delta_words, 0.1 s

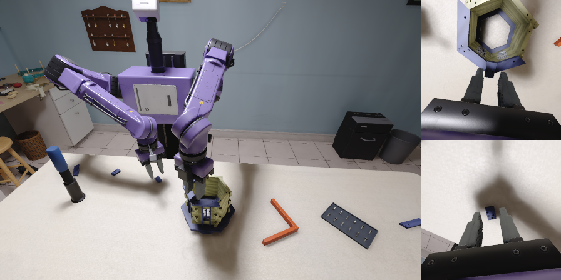R -213 557 597, 7 100 0, -81 6 -58, 33. L -40 442 398, 0 100 0, 83 0 -56, 29. Base. Camera 620, 1 56 83, 100 -1 0

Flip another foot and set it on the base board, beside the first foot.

R right 7 down 15 away 1 ccw 1 tipleft 4 L right 0 tipaway 0 B500500500
